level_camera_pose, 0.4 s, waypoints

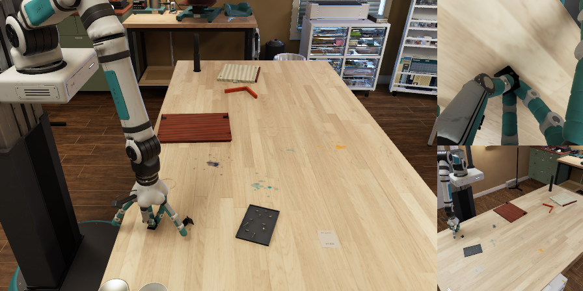R -192 724 779, 0 100 1, 20 -1 98, 1, tips 0 -6 146, 102 -33 138, 6 8 147, -7 8 147, -102 -33 138. Base. Camera 1505, 0 52 86, 100 0 0
R452681445500600501520499598001t500500500i500500500m500500500r500500500l500500500 B500500500

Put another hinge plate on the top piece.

R452667445500600501520499598000t500503499m496496498r504496498
